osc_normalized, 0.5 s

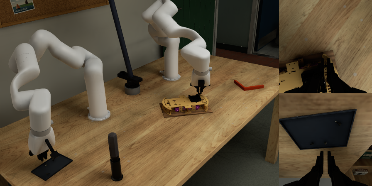R 201 -756 58, -30 0 -96, 0 -100 -1, 10. L 415 130 84, -24 32 -92, 81 59 0, 6. Camera 1227 -1187 815, -63 64 -44, 73 68 -6

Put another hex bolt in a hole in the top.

[0.000, 0.000, 0.000, 0.000, 0.000, 0.000, 0.78, -0.006, 0.009, -0.018, 0.000, 0.000, 0.000, 1.00]
